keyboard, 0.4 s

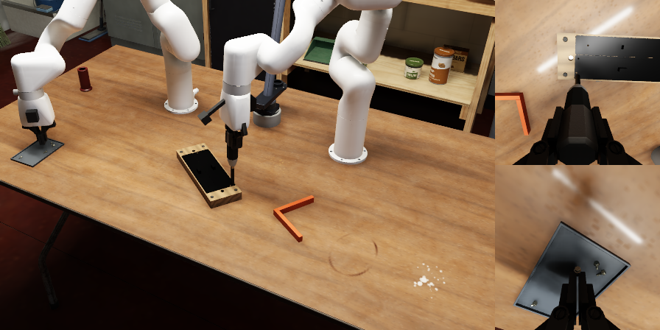R -683 1004 1558, 0 100 -5, 99 0 11, 2. L -40 856 1322, -6 100 -3, -47 0 88, 30. Camera 1049, 0 58 81, 100 0 0

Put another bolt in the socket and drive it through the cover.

R> x2 L> f1 x30
